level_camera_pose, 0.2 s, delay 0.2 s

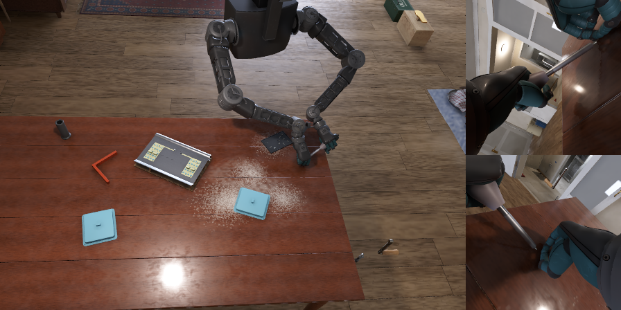R 468 1424 1026, 1 100 0, 43 -1 -90, 0, tips 17 41 106, 20 50 107, 7 45 63, -10 43 55. L 629 1385 1081, 56 73 -39, -5 50 86, 0, tips 36 -63 103, 19 -35 71, 6 -34 71, -9 -31 65. Base. Camera 1419, 6 80 59, 100 -8 0
R617856506501600500543499410000t500500500i500500500m500500500r500500500 L657846520556573461495550586000t500500500i500500500m500500500r500500500 B500500500

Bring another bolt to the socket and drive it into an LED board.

R617857506500600500543500410000t504520486i504482486 L659845521556573461495550586000t499499499i502491486m499487488r498488486
